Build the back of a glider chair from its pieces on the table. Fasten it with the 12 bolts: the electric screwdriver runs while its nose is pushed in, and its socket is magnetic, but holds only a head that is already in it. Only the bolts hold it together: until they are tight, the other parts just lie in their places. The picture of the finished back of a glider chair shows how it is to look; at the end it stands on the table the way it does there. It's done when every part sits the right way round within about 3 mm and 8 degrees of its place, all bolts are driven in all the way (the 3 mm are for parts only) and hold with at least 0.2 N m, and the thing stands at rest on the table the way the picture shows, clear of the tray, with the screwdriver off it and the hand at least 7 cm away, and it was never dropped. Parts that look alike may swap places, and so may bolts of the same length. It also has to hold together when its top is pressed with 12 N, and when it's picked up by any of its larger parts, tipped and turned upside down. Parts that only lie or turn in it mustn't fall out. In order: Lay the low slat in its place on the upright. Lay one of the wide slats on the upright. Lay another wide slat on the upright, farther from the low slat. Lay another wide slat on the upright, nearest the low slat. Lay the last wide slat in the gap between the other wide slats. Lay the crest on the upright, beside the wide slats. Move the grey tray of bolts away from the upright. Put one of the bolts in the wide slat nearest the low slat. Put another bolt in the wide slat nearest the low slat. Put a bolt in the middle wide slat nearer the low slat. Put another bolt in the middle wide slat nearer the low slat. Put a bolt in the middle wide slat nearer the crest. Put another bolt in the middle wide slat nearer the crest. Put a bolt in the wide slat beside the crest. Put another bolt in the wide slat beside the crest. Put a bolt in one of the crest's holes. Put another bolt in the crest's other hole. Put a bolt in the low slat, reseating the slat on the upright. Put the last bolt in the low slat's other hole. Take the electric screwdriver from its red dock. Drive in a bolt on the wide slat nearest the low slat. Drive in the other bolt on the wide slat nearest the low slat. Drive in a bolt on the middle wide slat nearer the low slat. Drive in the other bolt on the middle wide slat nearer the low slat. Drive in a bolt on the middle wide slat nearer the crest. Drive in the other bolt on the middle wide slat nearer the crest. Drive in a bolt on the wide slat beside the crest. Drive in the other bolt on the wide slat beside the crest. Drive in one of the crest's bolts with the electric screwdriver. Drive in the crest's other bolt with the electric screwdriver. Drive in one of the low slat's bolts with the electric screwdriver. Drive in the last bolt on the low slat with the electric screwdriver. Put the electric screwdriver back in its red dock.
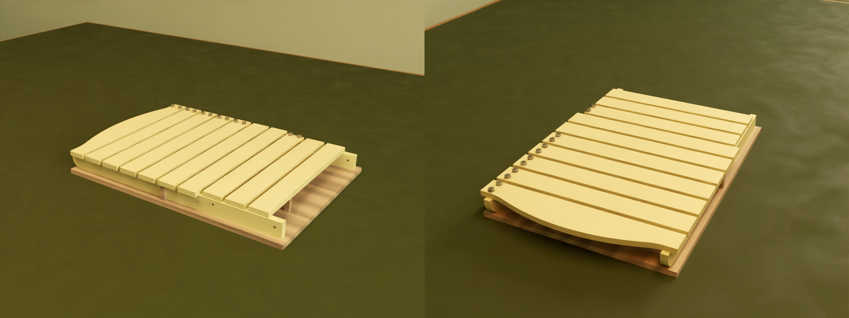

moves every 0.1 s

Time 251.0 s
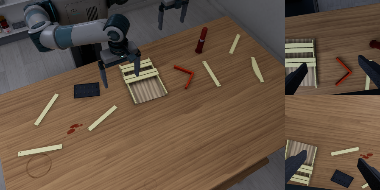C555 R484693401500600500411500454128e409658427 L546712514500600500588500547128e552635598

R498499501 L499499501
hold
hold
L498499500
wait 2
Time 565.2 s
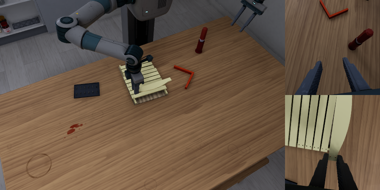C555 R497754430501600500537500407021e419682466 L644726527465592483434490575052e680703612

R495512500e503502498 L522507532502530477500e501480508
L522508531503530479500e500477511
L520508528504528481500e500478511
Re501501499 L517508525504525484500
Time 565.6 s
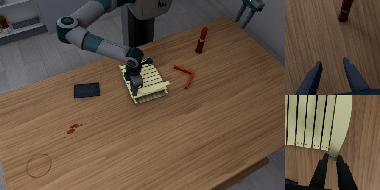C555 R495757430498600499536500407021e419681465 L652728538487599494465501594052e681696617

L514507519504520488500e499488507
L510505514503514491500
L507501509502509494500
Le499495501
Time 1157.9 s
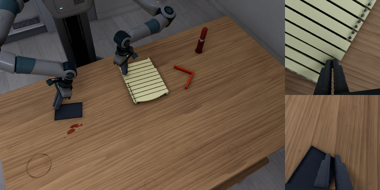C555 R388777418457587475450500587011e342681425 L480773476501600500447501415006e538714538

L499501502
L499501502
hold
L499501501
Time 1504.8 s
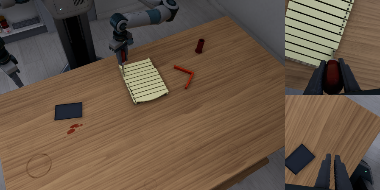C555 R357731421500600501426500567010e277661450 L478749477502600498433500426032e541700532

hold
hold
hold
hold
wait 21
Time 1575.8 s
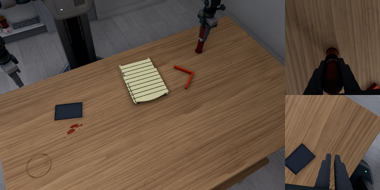C555 R358731421500600501426500567010e277662450 L602754536503600501547500411032e556688608

L500500500
L499500499
L498499500
hold
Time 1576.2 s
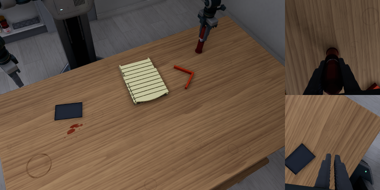C555 R358731421500600501426500567010e277662450 L602754535503600502546500411032e556688607

L498500500
hold
L497500501
L498499502
hold
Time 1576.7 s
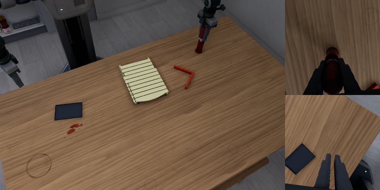C555 R358731421500600501426500567010e277662450 L601754535503600502547500411032e556688608

L500500503
hold
L502499502
L502500502
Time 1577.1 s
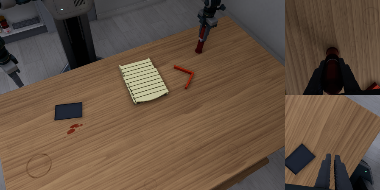C555 R357731421500600501426500567010e277662450 L601754536502600501546500411032e556688608

L503499501
L500499500
L498497499
L497498499
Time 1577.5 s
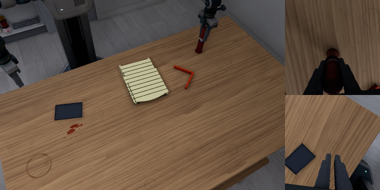C555 R358731421500600501426500567010e277662450 L602755536503600502546500411032e556688608

L498499500
L499500501
L499501501
hold
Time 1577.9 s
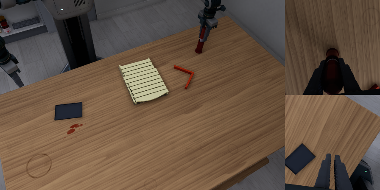C555 R358731421500600501426500567010e277662450 L602756536503600502546500411032e556689608

L499500500
L499500500
L499501500500500499500
hold
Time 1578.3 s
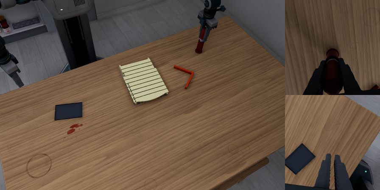C555 R358731421500600501426500567010e277662450 L602757536503600502547500411032e556689608

L498500500
L499500500500500500500
L499501500
L499501500501500500500
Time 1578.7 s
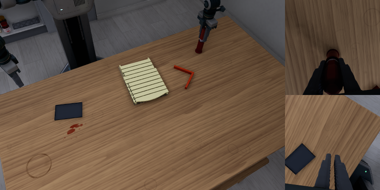C555 R358731422500600501426500567010e277662450 L602757536504600502547500412032e556689608

hold
L499500501501500499500
hold
L499498500500500500500
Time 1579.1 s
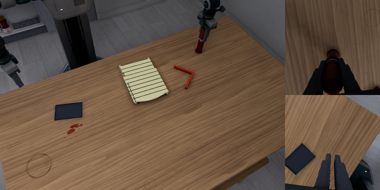C555 R358731421500600501426500567010e277662450 L602757536505600503547501412032e556689607

hold
hold
hold
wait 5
L499499501499500500528
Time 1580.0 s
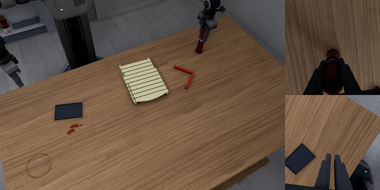C555 R358731421500600501426500567010e277662450 L602757536504600504547501412032e556689607

hold
hold
hold
hold
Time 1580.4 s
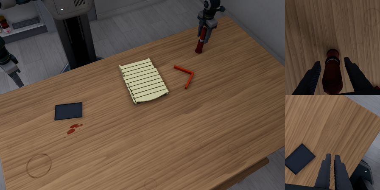C555 R358731421500600501426500567010e277662450 L602757536504600503547501412060e556689608

hold
L499497500
L499493501
L499486501
L499478501
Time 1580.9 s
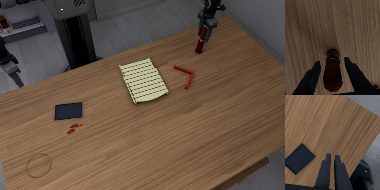C555 R358731421500600501426500567010e277662450 L602754536504600503547501412060e556688608

L498470500
L498462498
L498457498
L498456498
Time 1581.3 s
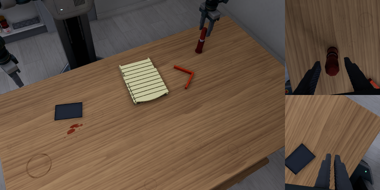C555 R358731421500600501426500567010e277662450 L602741536504600503547500412060e557686607

L498458499
L497462499
L497468500
L497477500
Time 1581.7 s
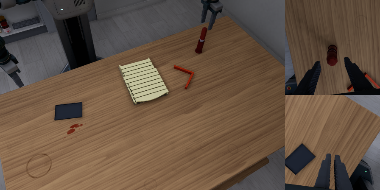C555 R358731421500600501426500567010e277662450 L601728535504600503547500412060e557683605

L498485500
hold
hold
hold
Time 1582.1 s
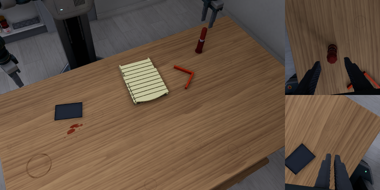C555 R358731421500600501426500567010e277662450 L601726535504600503547501412060e557683604

hold
hold
hold
hold
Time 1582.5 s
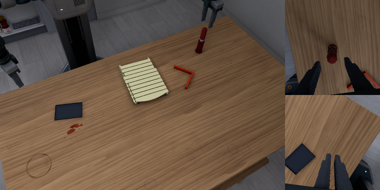C555 R358731421500600501426500567010e277662450 L601726535504600503547501412060e557683604

hold
hold
hold
hold
